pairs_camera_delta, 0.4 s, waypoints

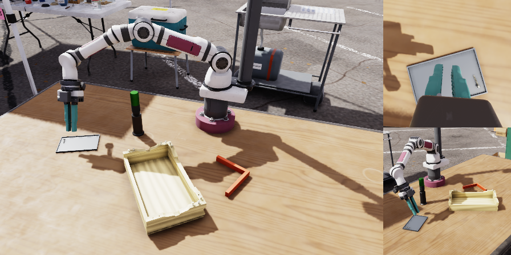R -440 3 1057, -4 99 16, -98 -7 20, 12. Camera 688, 2 -83 -56

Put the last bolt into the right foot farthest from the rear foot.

position x=-51 y=+12 z=+47 rotation rx=+4.2 ry=-16.9 rz=+2.5
